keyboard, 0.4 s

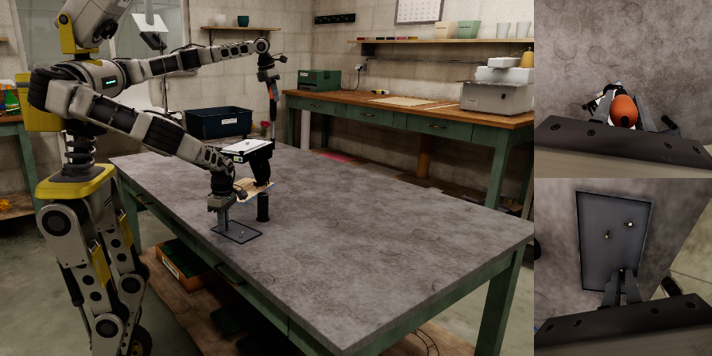R -140 561 1154, 0 100 0, -38 0 -92, 10. L 31 201 1613, 24 97 9, 33 0 -94, 34. Base. Camera 1336, 0 32 95, 100 0 0

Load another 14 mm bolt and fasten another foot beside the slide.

R> x5 L> a1 x10
